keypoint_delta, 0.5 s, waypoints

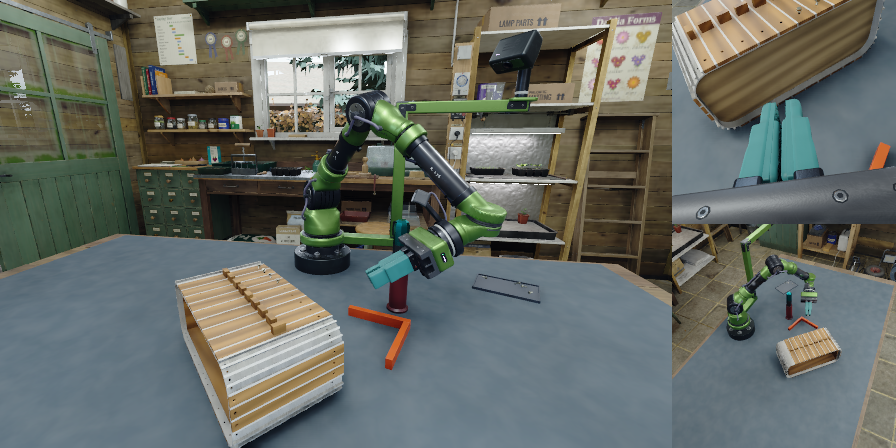R 70 229 495, -88 44 -17, -18 0 98, 6. Camera 366, 0 26 97, 100 0 0

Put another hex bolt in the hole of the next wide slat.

R401516472473433519478433508
